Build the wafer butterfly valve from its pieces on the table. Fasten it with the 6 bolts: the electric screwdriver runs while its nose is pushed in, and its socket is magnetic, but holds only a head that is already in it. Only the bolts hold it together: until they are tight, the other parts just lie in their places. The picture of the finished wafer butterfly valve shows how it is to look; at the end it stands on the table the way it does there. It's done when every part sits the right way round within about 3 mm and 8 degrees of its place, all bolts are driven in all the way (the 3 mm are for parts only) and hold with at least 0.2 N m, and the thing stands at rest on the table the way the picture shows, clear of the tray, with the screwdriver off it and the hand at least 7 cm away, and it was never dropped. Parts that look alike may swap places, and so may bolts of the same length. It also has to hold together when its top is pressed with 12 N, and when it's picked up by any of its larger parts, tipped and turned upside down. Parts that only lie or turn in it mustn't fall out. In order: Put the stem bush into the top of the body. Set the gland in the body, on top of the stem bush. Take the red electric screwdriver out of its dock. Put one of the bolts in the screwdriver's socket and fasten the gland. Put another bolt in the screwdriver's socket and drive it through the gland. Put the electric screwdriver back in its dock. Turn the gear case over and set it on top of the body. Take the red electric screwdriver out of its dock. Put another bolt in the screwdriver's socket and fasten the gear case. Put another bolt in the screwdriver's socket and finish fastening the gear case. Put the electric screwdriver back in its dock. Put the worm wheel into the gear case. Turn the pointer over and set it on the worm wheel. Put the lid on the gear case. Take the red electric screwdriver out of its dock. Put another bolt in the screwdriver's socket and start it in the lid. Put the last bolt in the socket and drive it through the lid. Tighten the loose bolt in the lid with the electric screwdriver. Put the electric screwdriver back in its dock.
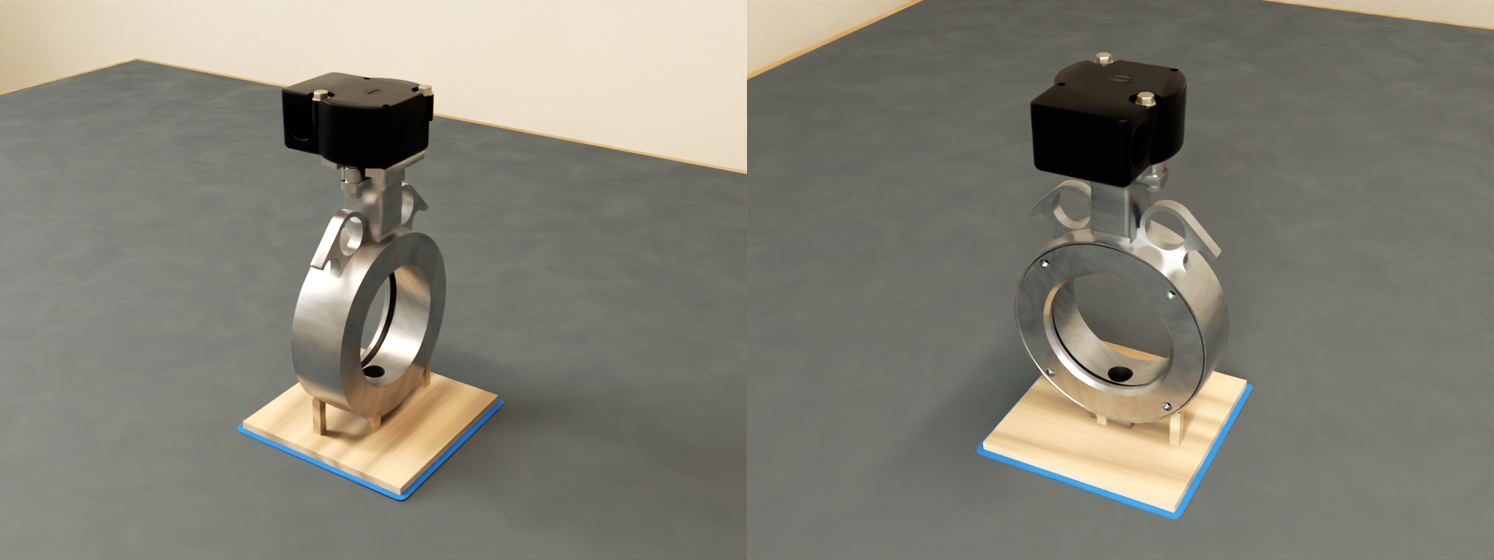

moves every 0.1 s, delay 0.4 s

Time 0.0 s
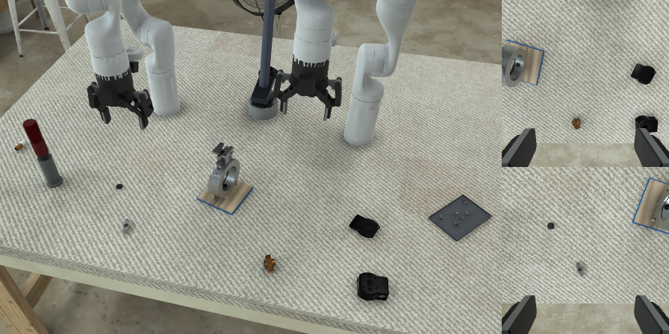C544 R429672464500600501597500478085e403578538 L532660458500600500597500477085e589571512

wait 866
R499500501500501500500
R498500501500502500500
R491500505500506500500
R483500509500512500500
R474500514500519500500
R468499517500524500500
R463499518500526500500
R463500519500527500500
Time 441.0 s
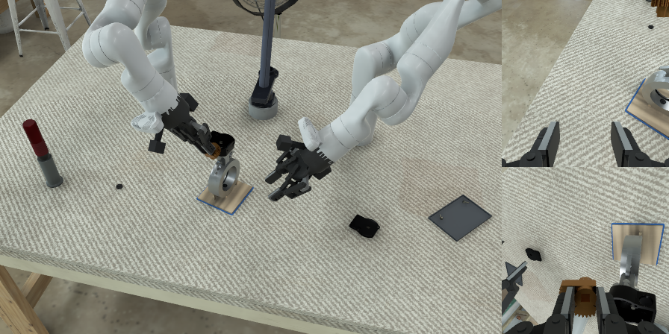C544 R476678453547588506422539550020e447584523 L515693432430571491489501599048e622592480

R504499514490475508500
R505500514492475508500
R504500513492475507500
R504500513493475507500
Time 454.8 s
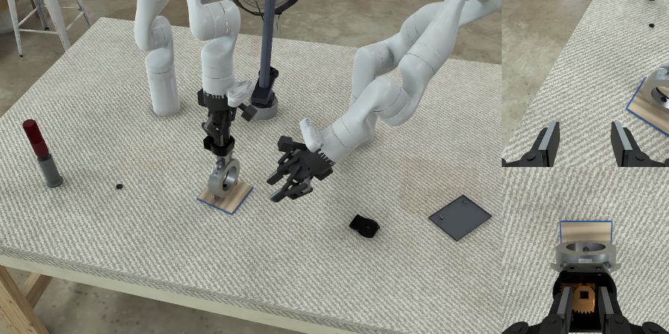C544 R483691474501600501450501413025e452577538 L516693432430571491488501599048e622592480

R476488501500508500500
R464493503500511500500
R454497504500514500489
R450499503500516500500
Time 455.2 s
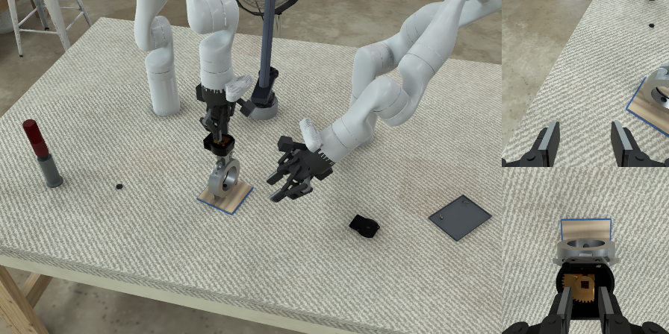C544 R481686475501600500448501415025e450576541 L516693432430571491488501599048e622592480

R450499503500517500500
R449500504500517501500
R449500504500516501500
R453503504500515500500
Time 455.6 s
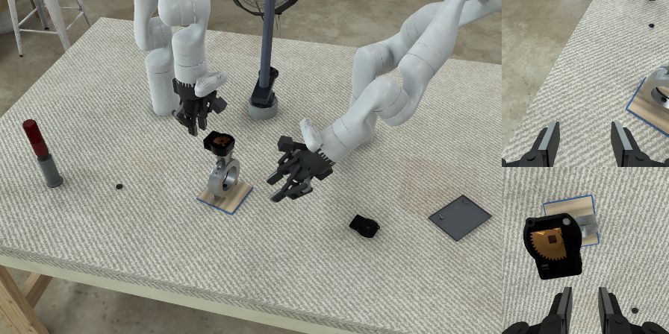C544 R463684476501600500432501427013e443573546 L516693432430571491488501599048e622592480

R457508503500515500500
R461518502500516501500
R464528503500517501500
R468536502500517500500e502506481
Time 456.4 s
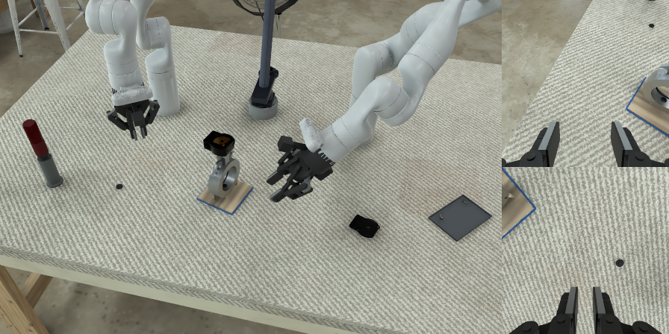C544 R426695479501600500405501467014e436573544 L516693432430571491488501599048e622592480

R474541502499515500500
R479537502499513500500
R484531501499510500500
R491525500500506500500
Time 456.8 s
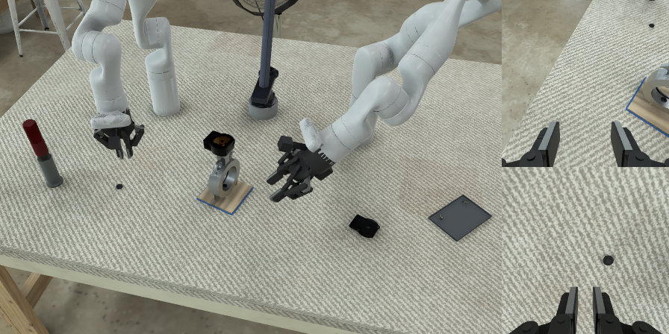C544 R413714480500600500400500492014e435578531 L516693432430571491488501599048e622591480

R495518500
R499510500
R499504500
R500501500499500500500
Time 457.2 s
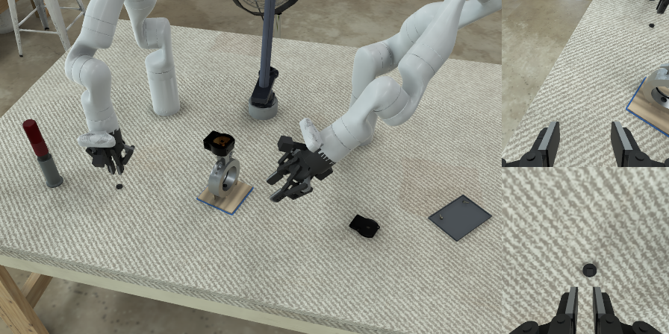C544 R406727481500600500400500506014e431583521 L516693432431571491488501599048e622591480

hold
hold
hold
hold
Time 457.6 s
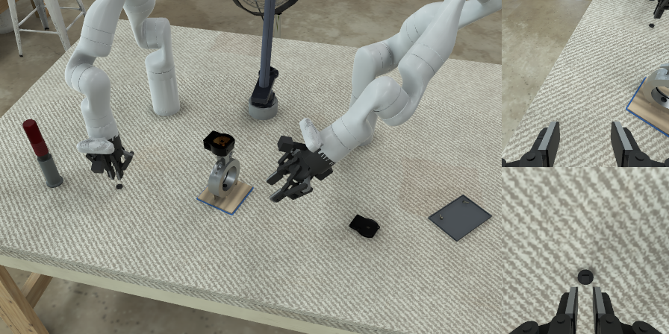C544 R406731481500600500400500507014e430585517 L516693432430571491488501599048e622591480

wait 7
R500501500
R500503500
R500506500
R500512500500501500500
R500517499
R500517500
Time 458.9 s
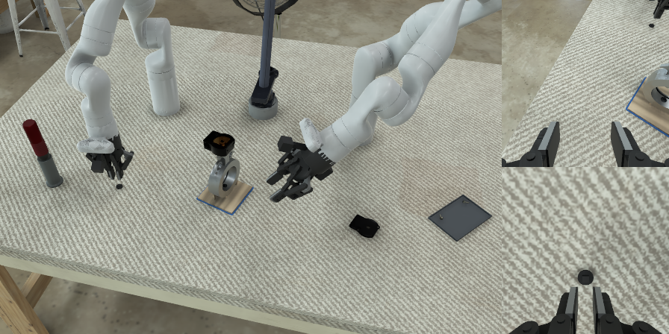C544 R406731481500600499400500507014e429585517 L516693432430571491488501599048e622592480

R499512500
R500507500
R500504500
R500502500
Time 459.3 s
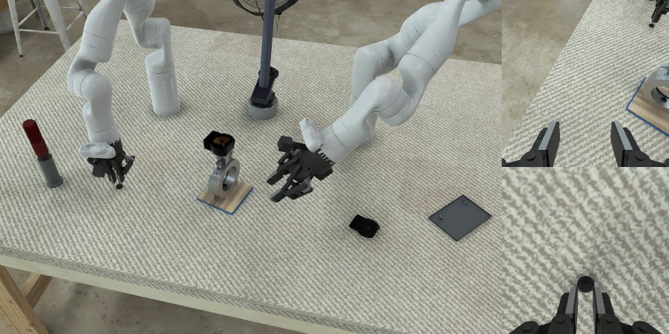C544 R406737480500600500400500508014e428589512 L516693432430571491488501599048e622591480

hold
hold
hold
hold
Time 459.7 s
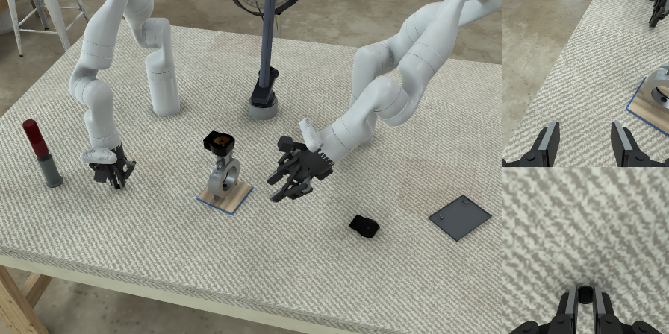C544 R406739481500600499400500508014e427590511 L516693432430571491488501599048e622591480

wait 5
R500500500500500501493
R500500500500500501493
R500500500500500500488
hold
hold
hold
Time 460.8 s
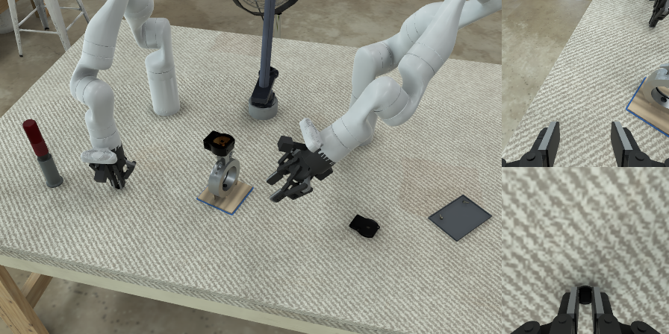C544 R406739481499600499400499508007e428590511 L516693432430571491488501599048e622592480

hold
hold
hold
hold
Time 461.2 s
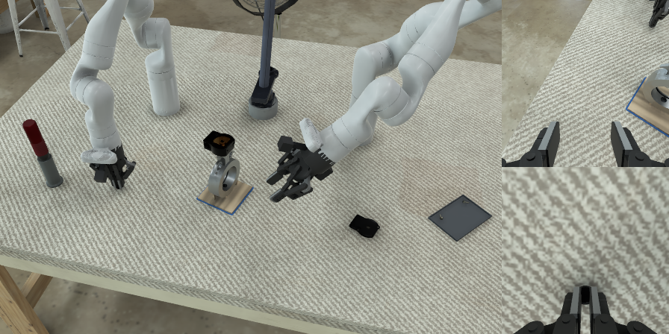C544 R406739481500600499400500508007e428590511 L516693432430571491488501599048e622592480

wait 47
R500499500 L499499500501499501500
R500496500 L498498501505497503500
R500492500 L497497502509494505500
R501487499 L495495503514491508500
R503481499500499499500 L492493505518489510466e510510492
R508475496499497495500 L492492505521488511500
R516472493497494490500e487486522 L491491505523488511500
R524473489496492485500 L492491504524489511500
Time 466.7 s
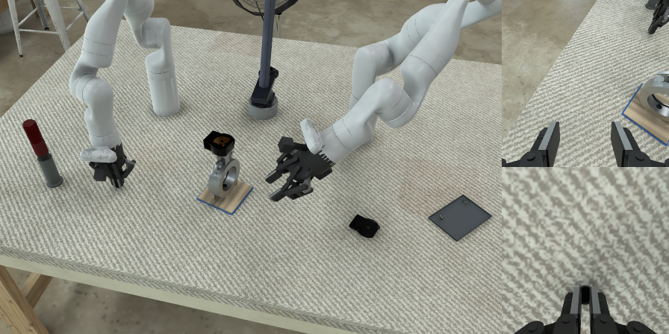C544 R406737481500600499400500508007e428588513 L515692433427568493482491598048e625594478

R529474487494490482500 L491491505524490511500
R532475485492489480500 L492492505524491510500
R534473483491488478500 L492492505523492509500
R535473484490488477500 L493492504523493508500
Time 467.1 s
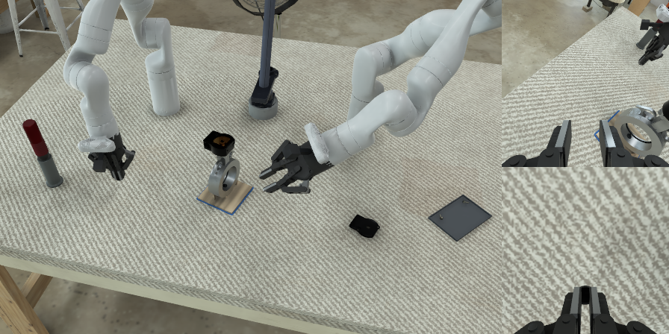C544 R411726478509599496400510501007e424582522 L511689435418557500470457585014e629599474

R535472483488488477500 L493492505524494508500
R535473483488489478500 L492492505525494508500
R533473483488490479500e475509494 L492493505525495508500
R533474484487491479500 L492492505525496508500
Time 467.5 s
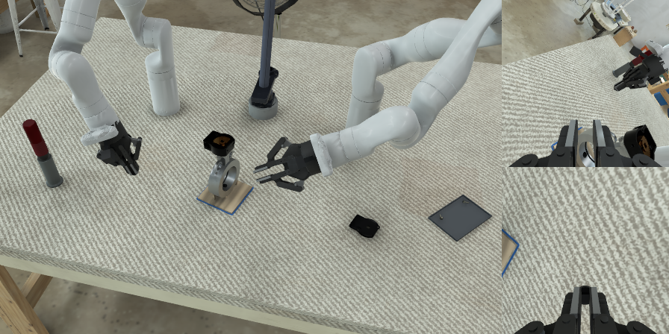C544 R425715472538592490408536483007e412581527 L508685437410544506468427560014e633606469

R534473483485492478500 L492492505526497507500
R535473484484492478500 L492492505526498506500
R533473484484493480500 L493492505526498506500
R533473484484494480500 L492492505526499506500
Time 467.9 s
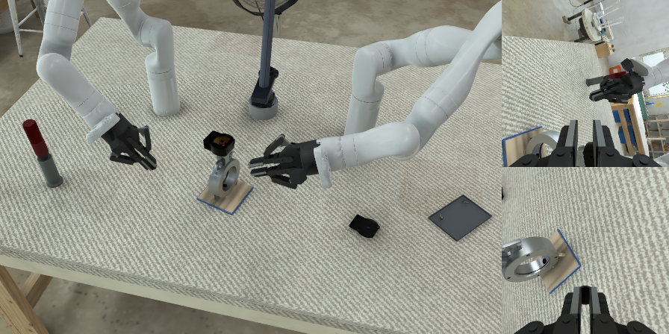C544 R439704465565574483426555461007e402584526 L504682439405530512474407526014e634613464

R534471484484495479500 L491492505528501506500
R535471484483496479500 L490492505526501505500
R535471483482497479500 L488493505521501504500
R530475485484499481500 L485495506514502503500
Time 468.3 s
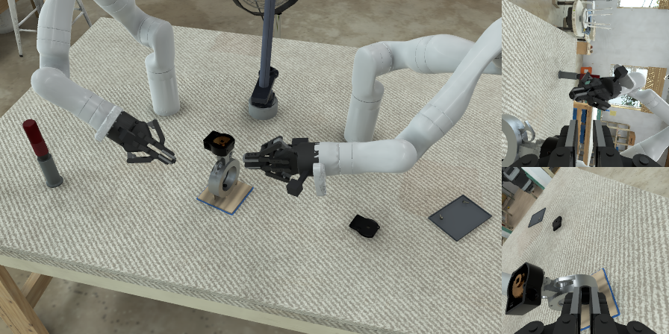C544 R454692458585548478450562440007e392591521 L501679442403515518482402487014e633620458

R523480488487500485500 L485498504507501502500
R516487492491500490500 L488499503503500501500
R509493496495500494500 L493500502
R504497498498500497500 L497500501
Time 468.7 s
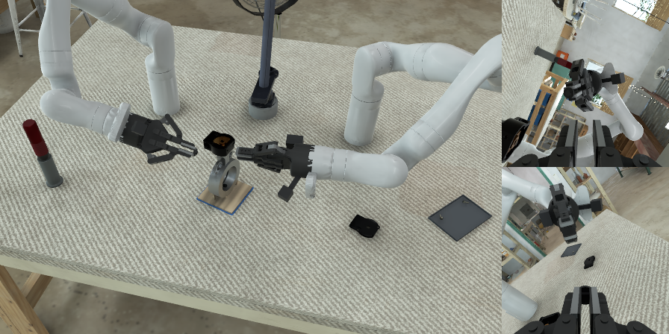C544 R469680451596516476471556422007e383602512 L496675444403502522488412455014e630626453

hold
hold
hold
L500500500
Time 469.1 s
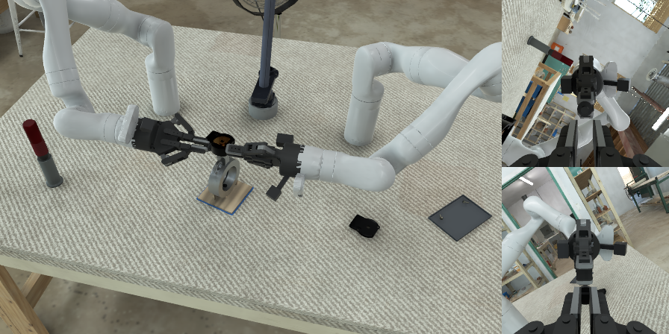C544 R475675448597501476478550416007e380608508 L492675445403500523489414451014e628627451

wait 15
L499500500
L498499501
L495499502
L489500503
L485500503
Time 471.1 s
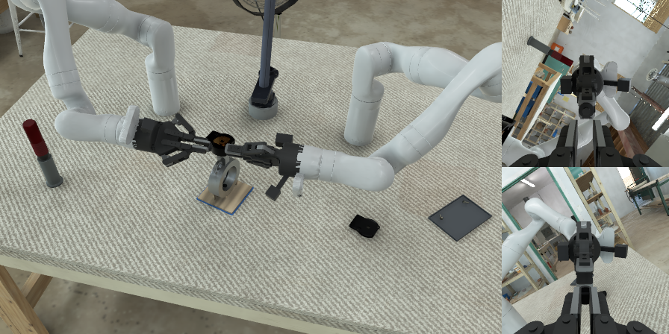C544 R475675448597501476479550416007e380608508 L492675445403500523489414451014e628627451

L485500503
L487500502500500501500
L490500502
L493500502
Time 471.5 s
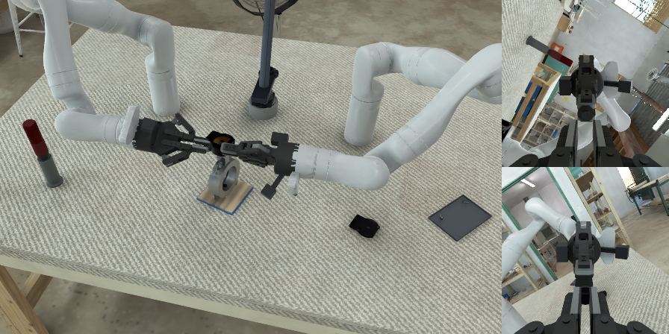C544 R475675448597501476479550416007e380608508 L487675447403500523489413451014e625628449

hold
L499500500
hold
hold
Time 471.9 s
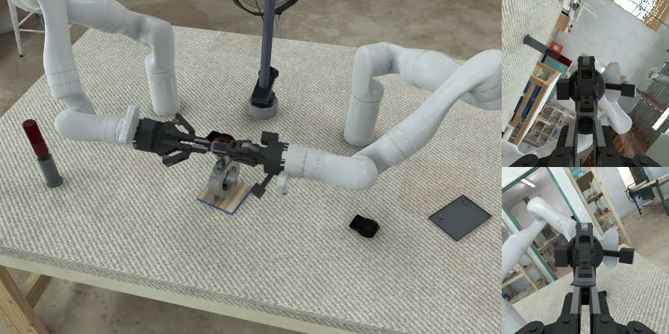C544 R475675448597501476479550416007e380608508 L483675447403499523489413451014e622629448

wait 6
L500500500500500500486
hold
hold
hold
hold
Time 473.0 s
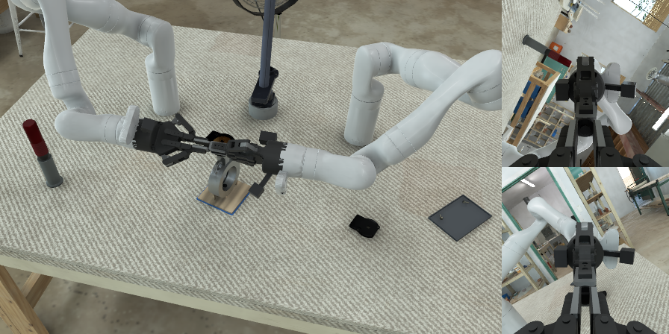C544 R475675448597501476479550416007e380608508 L483675447403499523489413451014e622630448

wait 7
R500500500500500500515
R500500500500500500513
hold
hold
hold
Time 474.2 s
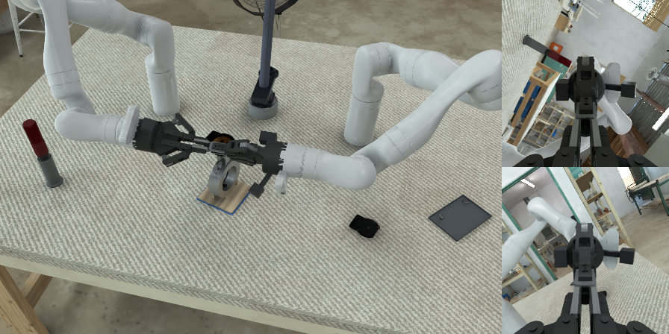C544 R475675448597501476479550416007e380608508 L483675447403499523489413451009e622630448

hold
hold
hold
hold
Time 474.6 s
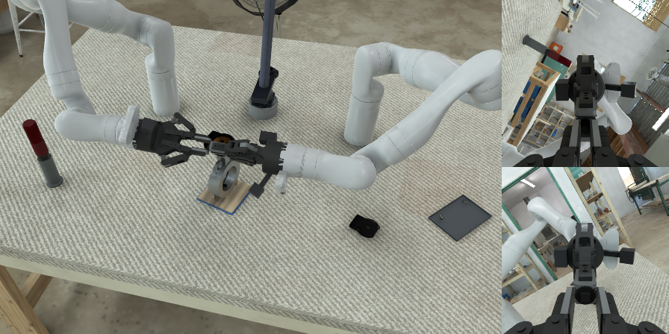C544 R475675448597501476479550416020e380608508 L483675447403499523489413451009e622630448

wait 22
R499500500
R496500501 L502500500
R490500503 L506500499
R481500506502500502500 L511500498499500499500
R471500509505500505500 L513501499497500496500
R462499512508501509500 L512501503494501492500
R455500514511501514500 L507502508490501487500
R452499516513501517530 L502503511486501483500
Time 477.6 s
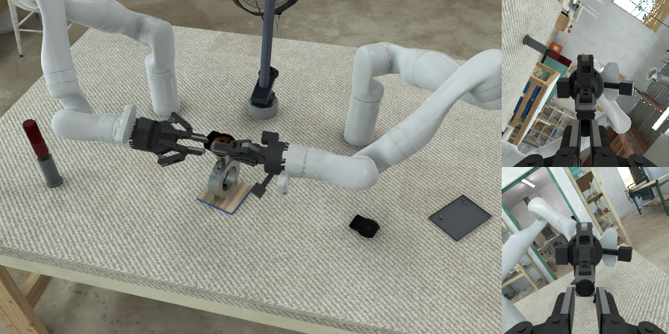C544 R472675449597501476478550416020e379608509 L484675447403499523489413451009e623629448

R451499516514502517500e523466532 L497502515484503481500
R451500516515503518500 L496502516483504480500
R451499516515503518500 L496502516483505479500
R451498516514504518500 L496502515483505478500
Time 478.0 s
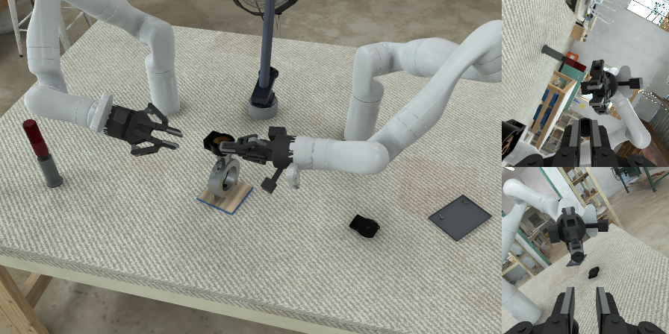C544 R452675455594523475466557425020e382594524 L489676450404519523474411464009e621611458

R450499516513505519500 L496502515483506478500
R451499515513505518500 L497502516484507479500
R456500513511505516500 L498502515486508479500
R461500512510504515500 L498502515487509479500
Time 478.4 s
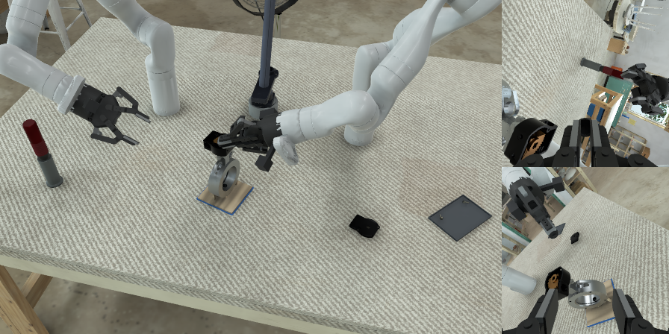C544 R431674462583551478447561441051e391583535 L487677456417551520446417488009e604588477

R461499512510505515500 L497501514488509479500
R458498513510506516500 L497502514489509480500
R455499514510507517500 L498502514489509480500
R455498514509507518500 L498503514490510479500
